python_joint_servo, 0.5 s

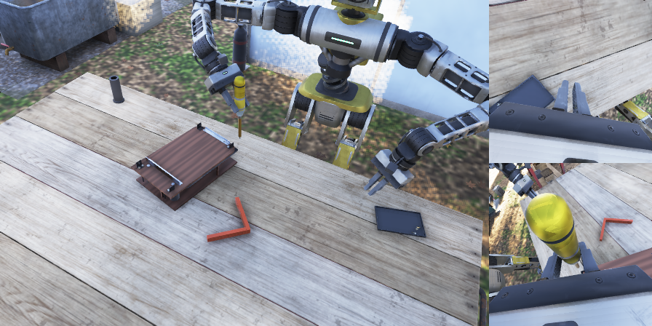R joints 93 78 -95 113 128 -49 -47, 431 -206 262, 25 75 -62, 93 -36 -7, 33. L joints 71 70 -87 113 -95 57 10, 423 245 112, 20 -34 -92, -54 -82 18, 10. Torso joints 408. Base. Camera 1273 182 921, -66 -28 -70, -44 90 6
right.servo_j([1.618, 1.359, -1.656, 1.966, 2.240, -0.862, -0.827])
right.gripper.move(0.033)
left.servo_j([1.235, 1.224, -1.511, 1.971, -1.652, 0.995, 0.168])
left.gripper.move(0.010)
torso.move(0.408)
base.move(0.000, 0.000, 0.000)

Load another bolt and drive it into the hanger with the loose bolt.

right.servo_j([1.533, 1.408, -1.646, 1.913, 2.297, -0.923, -1.100])
right.gripper.move(0.024)
left.servo_j([1.225, 1.323, -1.514, 1.818, -1.656, 1.203, 0.237])
left.gripper.move(0.009)
